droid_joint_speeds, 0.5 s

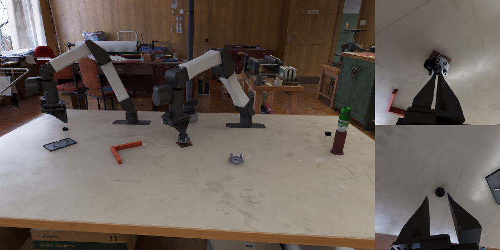R joints -66 22 94 64 89 -4, 188 -593 52, 2 1 -100, 88 47 2, 44. L joints 48 38 68 73 90 8, 320 4 56, 1 -1 -100, 64 77 0, 7. Camera 1361 104 476, -94 -8 -35, -8 100 0

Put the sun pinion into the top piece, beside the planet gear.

[0.00, 0.00, 0.00, 0.00, 0.00, 0.00, 0.41, -0.01, 0.00, 0.02, -0.02, 0.01, 0.07, 1.00]
